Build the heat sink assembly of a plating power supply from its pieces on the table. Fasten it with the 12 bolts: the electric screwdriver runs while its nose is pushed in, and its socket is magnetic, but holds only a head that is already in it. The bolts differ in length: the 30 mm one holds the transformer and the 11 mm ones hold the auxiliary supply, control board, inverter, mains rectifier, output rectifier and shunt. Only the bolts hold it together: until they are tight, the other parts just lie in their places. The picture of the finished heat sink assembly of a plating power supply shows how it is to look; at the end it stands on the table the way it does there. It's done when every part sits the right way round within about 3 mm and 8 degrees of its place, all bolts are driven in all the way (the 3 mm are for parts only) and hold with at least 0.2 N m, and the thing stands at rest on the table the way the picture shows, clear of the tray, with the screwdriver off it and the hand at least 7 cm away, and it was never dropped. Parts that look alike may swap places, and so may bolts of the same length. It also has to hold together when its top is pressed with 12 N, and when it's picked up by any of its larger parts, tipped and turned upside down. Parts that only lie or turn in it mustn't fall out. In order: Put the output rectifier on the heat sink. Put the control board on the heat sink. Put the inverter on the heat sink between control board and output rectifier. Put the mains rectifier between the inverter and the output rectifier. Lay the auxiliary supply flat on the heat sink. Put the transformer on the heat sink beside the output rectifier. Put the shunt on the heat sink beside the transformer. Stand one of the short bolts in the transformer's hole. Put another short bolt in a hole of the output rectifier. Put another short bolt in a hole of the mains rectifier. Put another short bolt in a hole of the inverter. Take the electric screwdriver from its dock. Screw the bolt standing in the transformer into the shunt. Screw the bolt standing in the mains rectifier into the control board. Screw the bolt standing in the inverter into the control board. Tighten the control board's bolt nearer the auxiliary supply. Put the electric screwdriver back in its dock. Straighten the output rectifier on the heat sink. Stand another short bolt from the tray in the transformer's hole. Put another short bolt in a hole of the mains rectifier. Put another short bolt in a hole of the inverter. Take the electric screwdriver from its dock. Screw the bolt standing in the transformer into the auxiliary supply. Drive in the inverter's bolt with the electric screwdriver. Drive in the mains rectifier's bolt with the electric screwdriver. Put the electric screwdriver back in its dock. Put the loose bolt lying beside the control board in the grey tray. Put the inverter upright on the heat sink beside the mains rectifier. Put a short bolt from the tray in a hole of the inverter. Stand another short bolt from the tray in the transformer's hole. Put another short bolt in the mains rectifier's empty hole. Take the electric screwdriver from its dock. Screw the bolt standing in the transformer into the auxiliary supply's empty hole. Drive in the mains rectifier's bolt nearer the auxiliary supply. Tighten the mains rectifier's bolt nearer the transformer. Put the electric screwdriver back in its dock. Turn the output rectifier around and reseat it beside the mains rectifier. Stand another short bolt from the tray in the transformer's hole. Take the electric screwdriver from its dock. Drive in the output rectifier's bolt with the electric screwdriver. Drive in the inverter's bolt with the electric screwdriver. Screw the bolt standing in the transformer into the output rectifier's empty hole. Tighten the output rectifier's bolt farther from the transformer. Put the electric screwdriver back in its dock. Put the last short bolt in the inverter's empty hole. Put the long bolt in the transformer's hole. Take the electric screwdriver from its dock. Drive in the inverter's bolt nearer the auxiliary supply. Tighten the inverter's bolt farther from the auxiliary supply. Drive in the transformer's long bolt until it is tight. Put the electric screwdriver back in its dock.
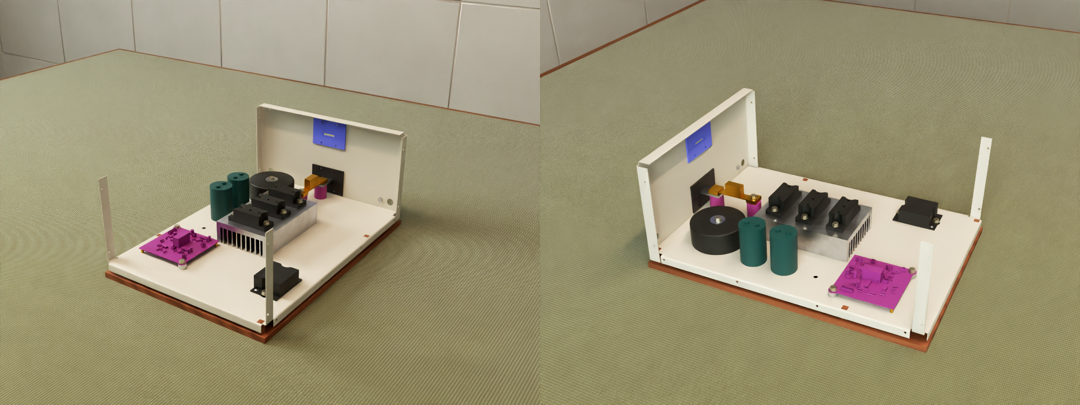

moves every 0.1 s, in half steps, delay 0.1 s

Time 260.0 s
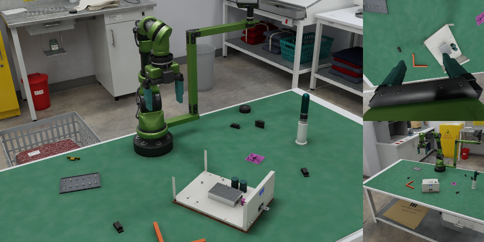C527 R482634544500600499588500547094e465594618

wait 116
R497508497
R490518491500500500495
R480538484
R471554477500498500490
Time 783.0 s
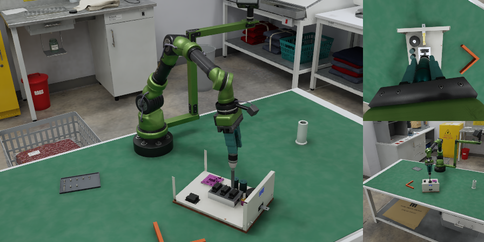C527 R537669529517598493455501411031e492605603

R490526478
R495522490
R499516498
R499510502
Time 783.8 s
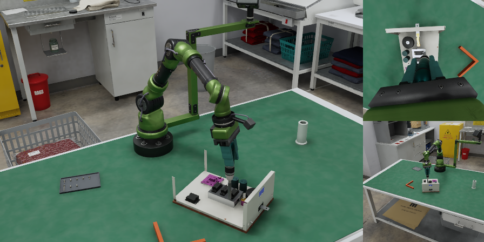C527 R534676525517598493455501411031e493607599

R505498506
R505498506
hold
R503496503
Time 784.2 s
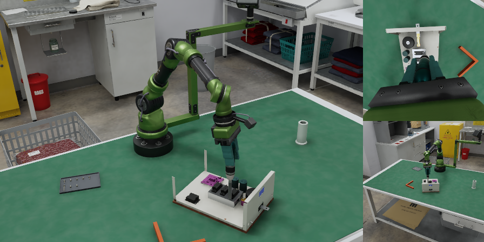C527 R535676525516598492455499411031e493607600

hold
hold
R498498499
R495500496
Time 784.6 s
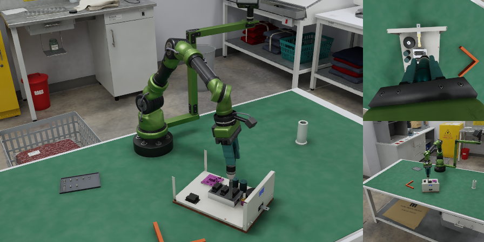C527 R535676526516598492455500410031e493607600

R493500494
R495500494
R497498497
R497498497
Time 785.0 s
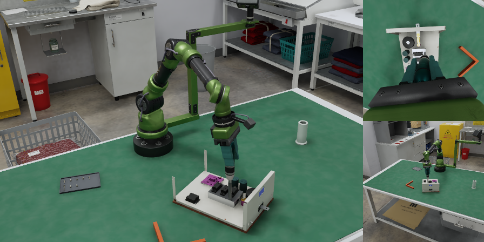C527 R534676525517598493455501411031e493607599

hold
hold
hold
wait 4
R500492500
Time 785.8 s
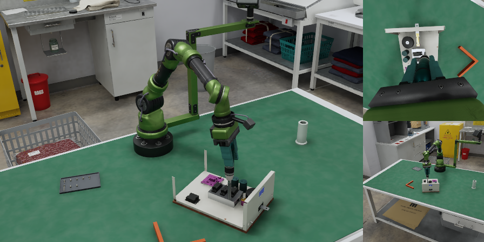C527 R534676524517598493455501411031e493607599

R500486500
R500476500
R499472502
R501472504
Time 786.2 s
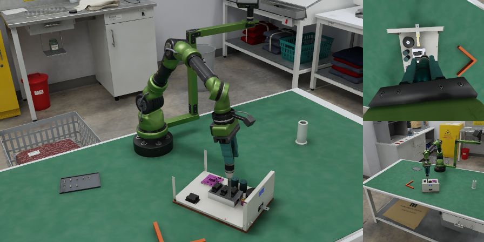C527 R534673524517598493455501411031e493607599

R505478510
R513480521
R518484530
R521486540
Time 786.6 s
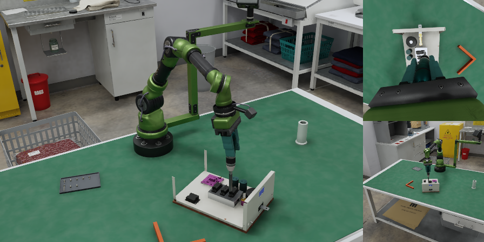C527 R536668527517598493455501410031e492605601

R521486542500498500500
R515488532
R507492519
R504496507
